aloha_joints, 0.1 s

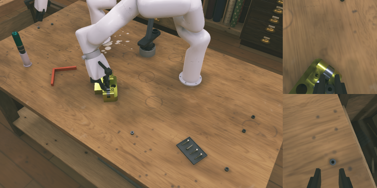R joints 42 -12 -121 141 30 25 -90, 185 -766 85, 40 -12 -91, -30 -95 0, 30. L joints 22 23 26 111 -33 68 143, 447 47 101, 9 41 -91, 98 -22 0, 15. Camera 1063 694 947, -57 -39 -72, -57 82 1
[0.379, 0.406, 0.456, 1.933, -0.579, 1.180, 2.493, 0.17, 0.726, -0.206, -2.120, 2.455, 0.524, 0.431, -1.578, 0.33]

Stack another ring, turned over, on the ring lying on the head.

[0.378, 0.405, 0.456, 1.933, -0.578, 1.179, 2.492, 0.09, 0.830, -0.315, -2.199, 2.381, 0.359, 0.430, -1.512, 0.33]
